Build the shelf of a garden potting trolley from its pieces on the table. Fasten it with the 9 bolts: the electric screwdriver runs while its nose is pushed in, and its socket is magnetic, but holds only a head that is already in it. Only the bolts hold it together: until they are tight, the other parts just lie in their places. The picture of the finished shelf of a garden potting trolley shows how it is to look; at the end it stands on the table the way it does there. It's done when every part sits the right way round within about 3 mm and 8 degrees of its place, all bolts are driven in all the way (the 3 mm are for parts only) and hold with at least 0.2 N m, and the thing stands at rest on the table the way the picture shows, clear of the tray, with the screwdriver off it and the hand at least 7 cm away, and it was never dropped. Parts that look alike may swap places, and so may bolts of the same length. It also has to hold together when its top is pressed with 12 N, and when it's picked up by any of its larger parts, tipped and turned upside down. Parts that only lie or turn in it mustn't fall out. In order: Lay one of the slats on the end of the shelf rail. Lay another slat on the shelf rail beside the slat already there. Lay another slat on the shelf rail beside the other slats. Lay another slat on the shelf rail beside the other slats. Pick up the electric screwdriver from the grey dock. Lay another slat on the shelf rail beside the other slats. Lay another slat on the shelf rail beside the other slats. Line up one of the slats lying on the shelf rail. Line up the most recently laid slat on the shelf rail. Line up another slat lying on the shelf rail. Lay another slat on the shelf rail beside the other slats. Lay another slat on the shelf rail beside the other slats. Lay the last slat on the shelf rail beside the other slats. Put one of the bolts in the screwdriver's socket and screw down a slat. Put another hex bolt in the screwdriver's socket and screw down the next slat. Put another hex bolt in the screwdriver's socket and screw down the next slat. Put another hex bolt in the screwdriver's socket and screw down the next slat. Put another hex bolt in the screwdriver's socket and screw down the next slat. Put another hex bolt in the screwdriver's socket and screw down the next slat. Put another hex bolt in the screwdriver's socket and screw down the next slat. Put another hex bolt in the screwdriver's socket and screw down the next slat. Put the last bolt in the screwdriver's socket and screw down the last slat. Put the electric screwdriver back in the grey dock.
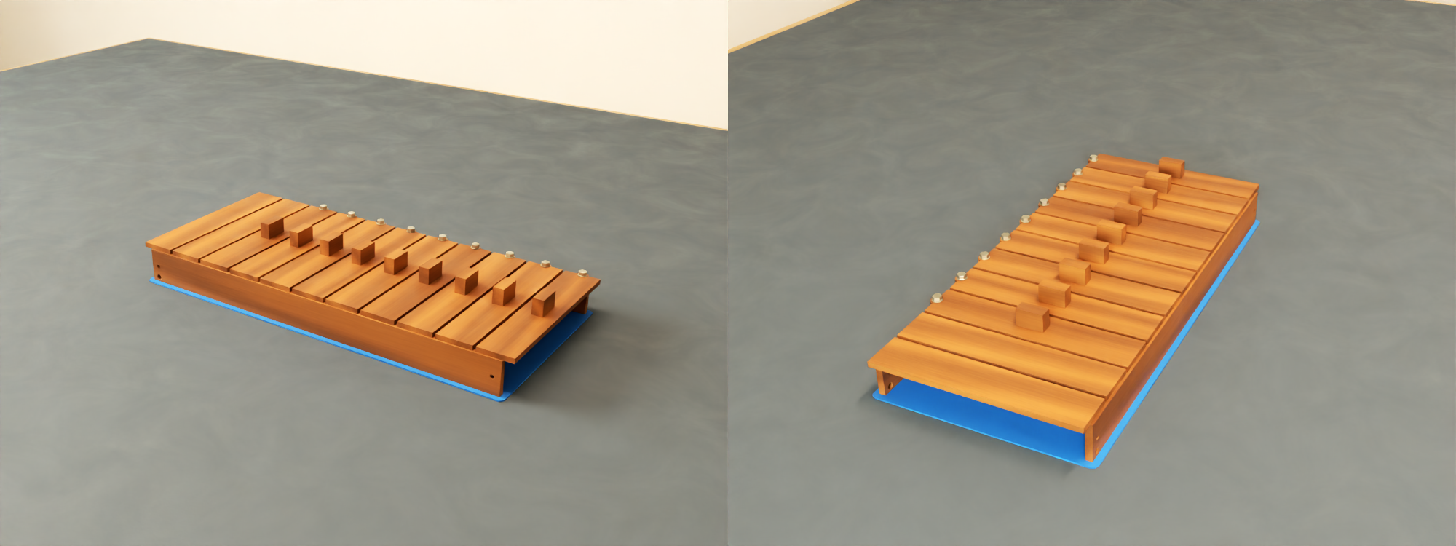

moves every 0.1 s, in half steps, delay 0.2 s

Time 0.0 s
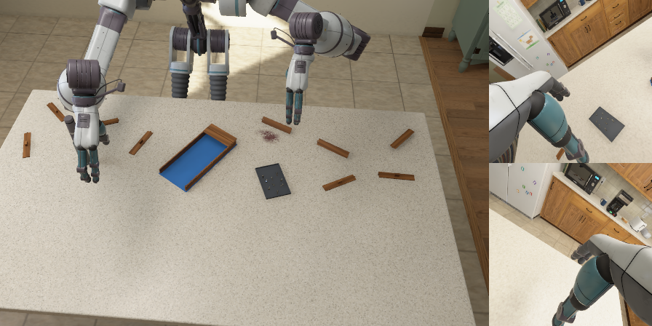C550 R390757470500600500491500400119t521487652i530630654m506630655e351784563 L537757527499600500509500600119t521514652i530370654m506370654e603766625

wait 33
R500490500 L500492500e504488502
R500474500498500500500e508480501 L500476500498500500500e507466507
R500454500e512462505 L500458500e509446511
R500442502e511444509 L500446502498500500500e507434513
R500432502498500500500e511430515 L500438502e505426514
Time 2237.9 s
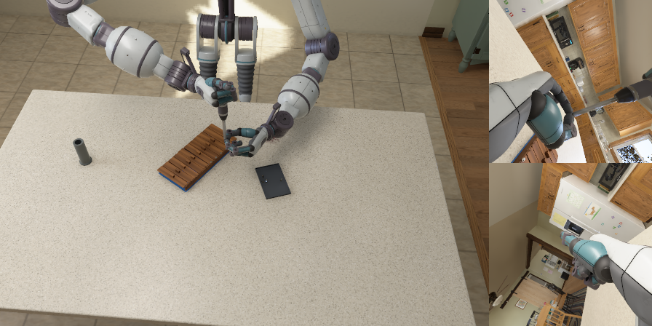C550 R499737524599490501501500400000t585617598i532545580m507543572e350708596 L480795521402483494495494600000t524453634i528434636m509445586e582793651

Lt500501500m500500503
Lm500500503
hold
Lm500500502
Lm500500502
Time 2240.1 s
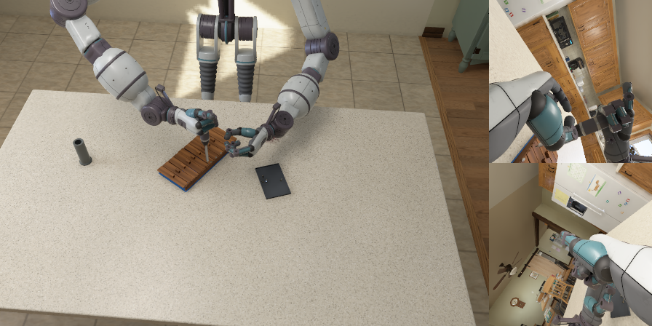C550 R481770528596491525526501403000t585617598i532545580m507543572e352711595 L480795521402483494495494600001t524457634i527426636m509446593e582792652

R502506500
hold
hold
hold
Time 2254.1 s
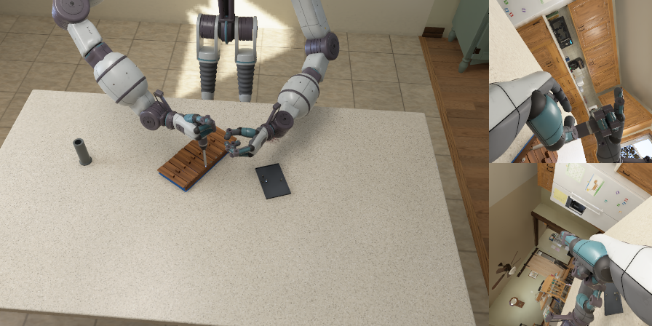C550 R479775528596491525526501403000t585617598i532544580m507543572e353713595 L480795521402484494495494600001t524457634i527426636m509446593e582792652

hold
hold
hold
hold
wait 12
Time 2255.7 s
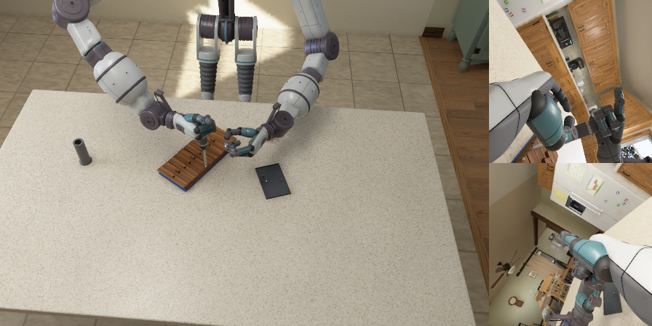C550 R479775528596492525526501403000t585617598i532544580m507543572e353713595 L480795521402483494495494600001t524457634i527426636m509446593e582792652

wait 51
R500498500
hold
R500496498
hold
R500496500
hold
hold
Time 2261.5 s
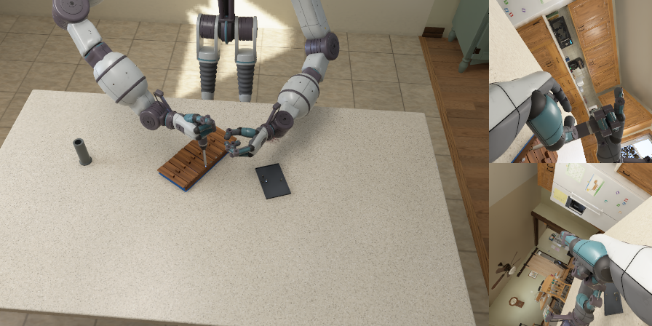C550 R479775528596492525526501403000t585617598i532544580m507543572e353713595 L480794521402483494495494600001t524457634i527426636m509446593e582792651

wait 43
R500500502
hold
hold
R500500500
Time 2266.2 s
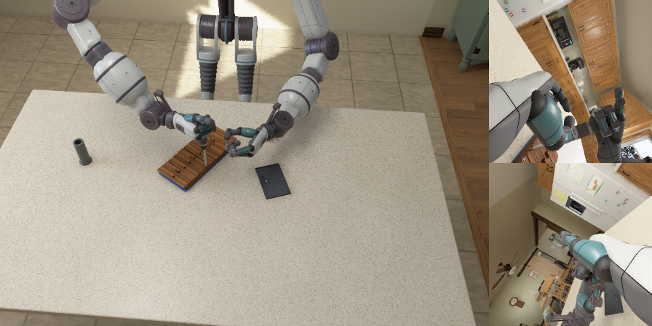C550 R479775528596491525526501403000t585617598i532544580m507543572e353713595 L480795521402484494495494600001t524457634i527426636m509446593e582792652

R500502500
hold
hold
hold
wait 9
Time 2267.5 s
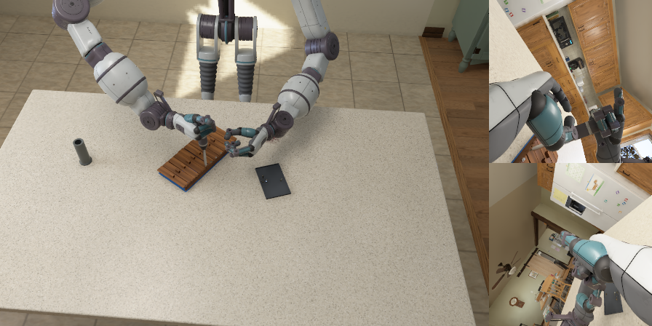C550 R479775528596491525526501403000t585617598i532544580m507543572e353713595 L480795521402484494495494600001t524457634i527426636m509446593e582792652

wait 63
R500500500
R500502500
hold
R502498502
hold
R502498502
R502500500
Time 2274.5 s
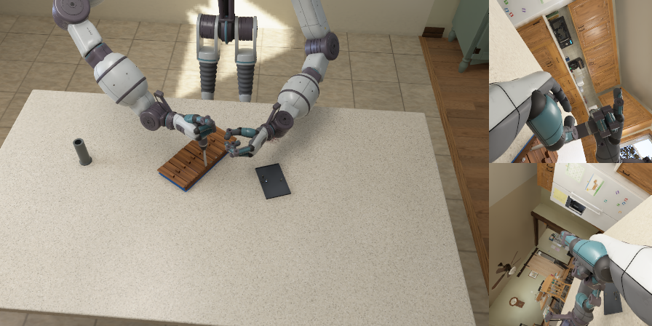C550 R479776528596491525526501403000t585617598i532544580m507543572e353713595 L480795521402484494495494600001t524457634i527426636m509446593e582792652

R502502500
R500502500
R500502500
hold
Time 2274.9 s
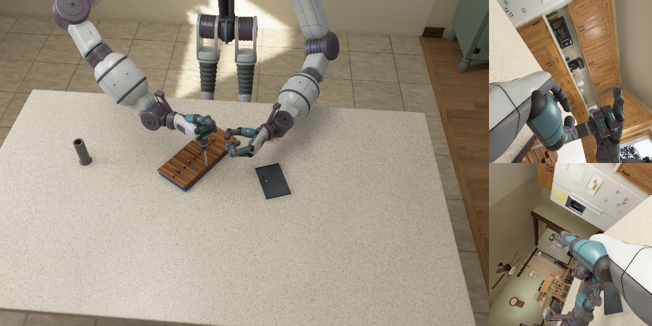C550 R480776528596491525526501403000t585617598i532544580m507543572e353714595 L480795521402484494495494600001t524457634i527426636m509446593e582792652

R500502500
hold
R500502502
hold
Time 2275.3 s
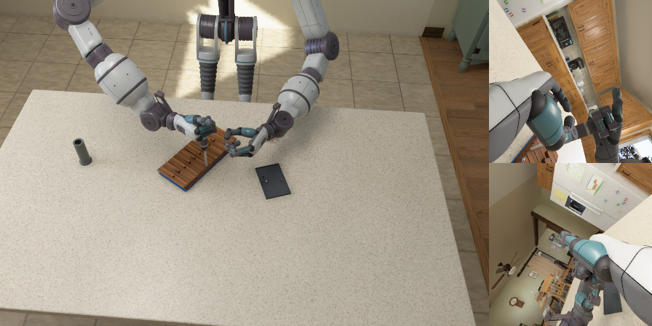C550 R480776528596491525526501403000t585617598i532544580m507543572e353714595 L480795521402484494495494600001t524457634i527426636m509446593e582792652

R500500500
hold
hold
hold
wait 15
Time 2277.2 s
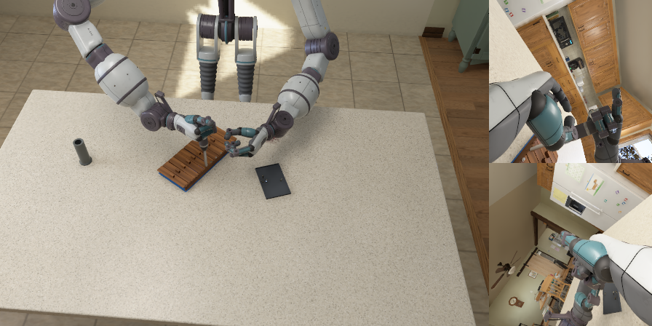C550 R480777528596492525526501403000t585617598i532544580m507543572e353714595 L480795521402484494495494600001t524457634i527426636m509446593e582792652

hold
hold
hold
hold
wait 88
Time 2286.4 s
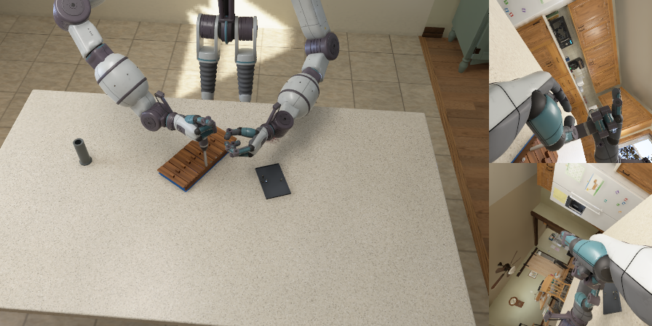C550 R480777528596492525526501403000t585617598i532544580m507543572e353714595 L480795521402484494495494600001t524457634i527426636m509446593e582792652

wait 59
R500502500
R500504500500500498500
R500506500
R498508500500500498500
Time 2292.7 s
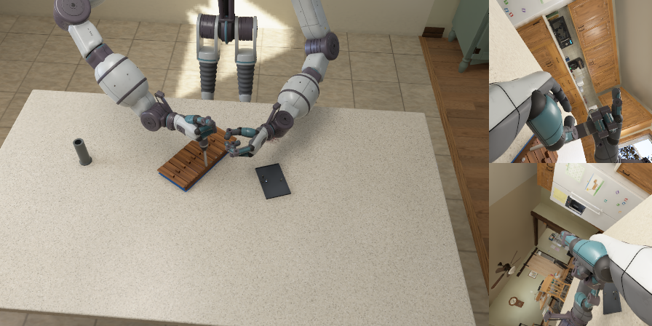C550 R480777528596492525526501403000t585617598i532544580m507543572e353714595 L480794521402484494495494600001t524457634i527426636m509446593e582792652

R498508498
hold
hold
Li500501499
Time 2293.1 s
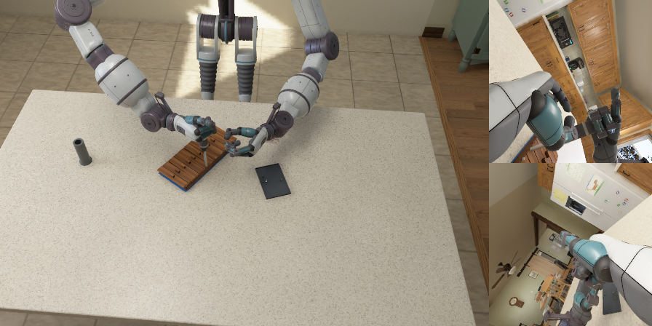C550 R479777528596492525526501403000t585617598i532544580m507543572e354715595 L480795521402484494495494600001t524457634i527426636m509446593e581792652

R500504500502500496500 L502500502500500498500t500496500i500505500
L505504508498502494500t500495500
R498506500 L512508519495506486500t500495500i501505500
L521512530492508479500t500496500i501506500
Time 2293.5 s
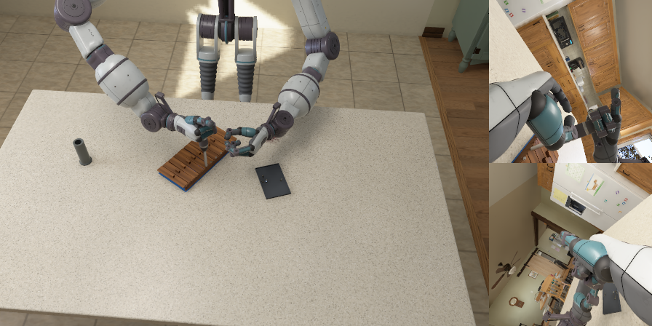C550 R480777528596491525525501403000t585617598i532544580m507543572e354715595 L480795522401485494495494600000t524455634i527428636m509446593e582792652

R500506500 L527516538490510473500t500496500
L530518544489512469500t500500499i500501499
L530518546487514467500t500498498i500502498m500500498
L532518545487514467500t500498498i500503498m500500496
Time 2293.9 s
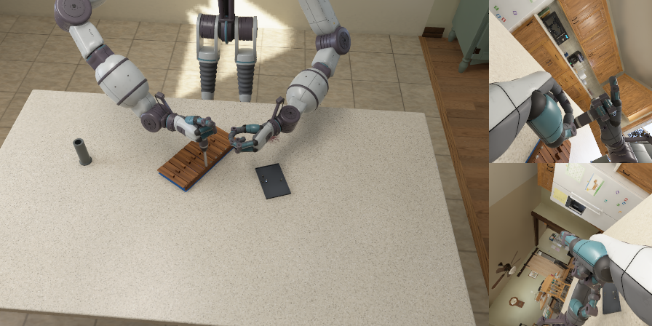C550 R480778528596491525526501403000t585617598i532544580m507543572e354715595 L485799529400502501501501600000t524451634i528434636m509446593e592787653

L530520546487514467500
Re508502495 L530520546487514467500m500500496
L528522546487514467500
L530522546487512467500e569422480
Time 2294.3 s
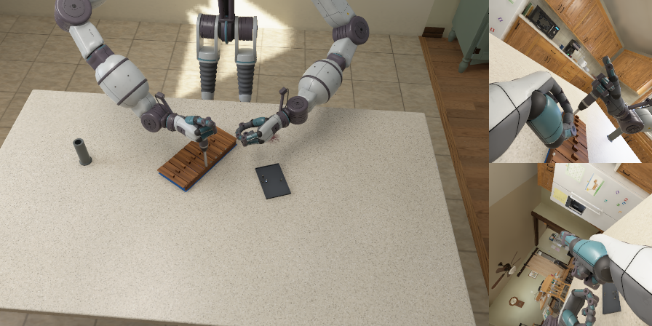C550 R480778528596491525526501403000t585617598i532544580m507543572e354715595 L491804540404527509512509599000t524451633i528435635m509445589e608775652

L528522548489512467500
R498506500 L526520546489514465500
R498504498 L517516539489514467500e543420464
L509514529489512471500
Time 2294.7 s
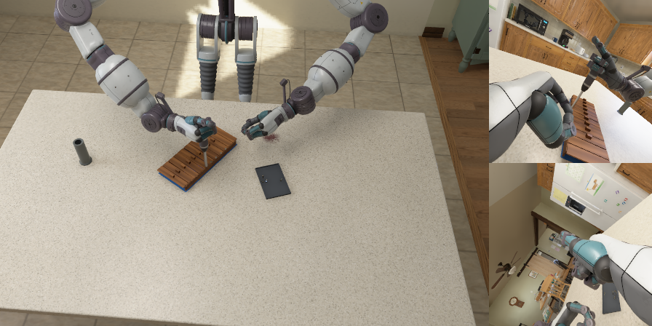C550 R480778528596492525526501403000t585617598i532544580m507543572e354715594 L498810551415551513523514596000t524451633i528435635m509445587e623759649

L500512524492510475500e519446462
L495510514492510477500
L487510509492510479500e494510495
L482506504492508481500
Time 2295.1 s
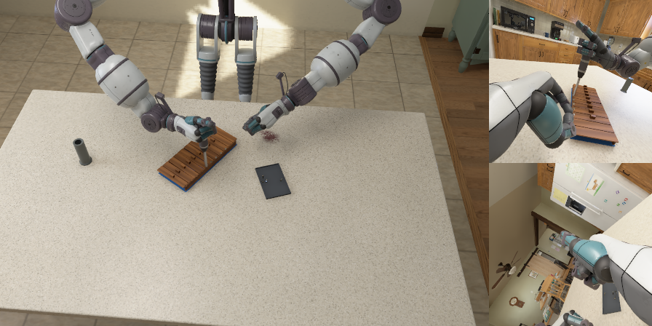C550 R480778528596491525526501403000t585617598i532544580m507543572e354715595 L500814557429568515534515593000t524451633i528435635m509445587e630743641

L472508500492508477500
R498504500 L455506492489512471500
L443508485487512467500
L436508481487512465500
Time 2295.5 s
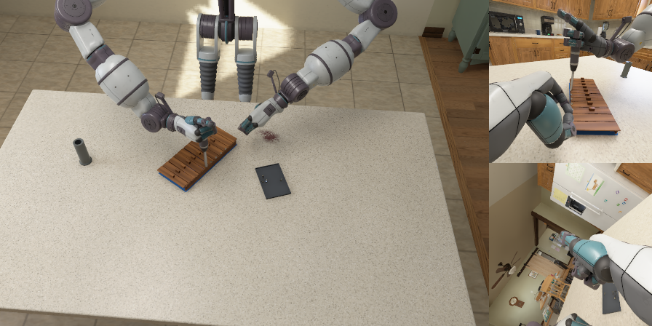C550 R480778528596491525526501403000t585617598i532544580m507543572e354715594 L495816558442580515543514589000t524451633i528435635m509445587e628748641

L432506482487512465500
R500506500 L432506482487512465500
L432508484487512465500
L432508484487512465500
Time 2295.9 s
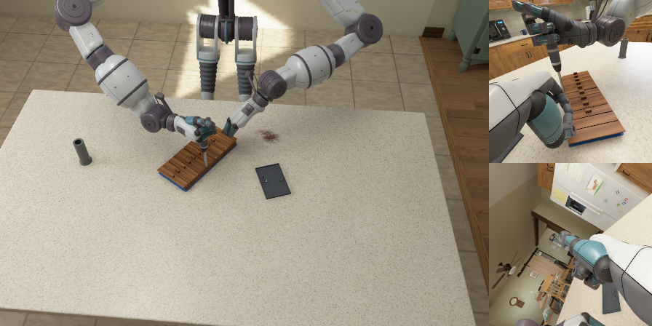C550 R479778528596491525526501403000t585617598i532544580m507543572e354715595 L482819554465593511554510584000t524451633i528435635m509445587e615760632

R498506498 L434508483487512467500
L437512485487512469500
R498506500 L451522490490508477500
L471532494495504484500e460512479
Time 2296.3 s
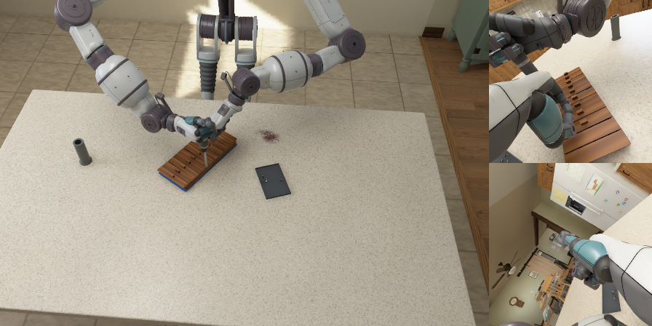C550 R480778528596491525526501403000t585617598i532544580m507543572e354715594 L469821550490599504563503578000t524451633i528435635m509445587e598768619

R500506500 L490536497497502492500
Ri500502496 L498530498
L500526502
L500516500
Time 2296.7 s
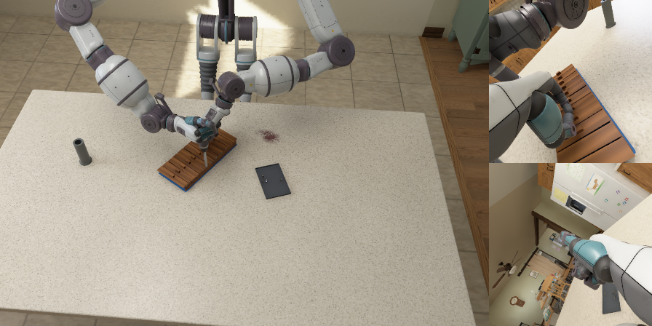C550 R479778528596491526526501403000t585617598i532544580m507542572e355715594 L464828549501600500566500576000t524451633i528435635m509445587e587771614

L500508500
Li500501500
hold
hold
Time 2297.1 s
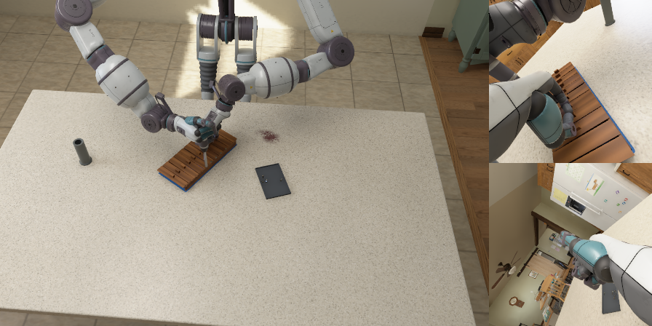C550 R479778528596491525526501403000t585617598i532544580m507542572e354715595 L464830549500600500566500576000t524451633i528435634m509445587e587772615

hold
hold
hold
hold
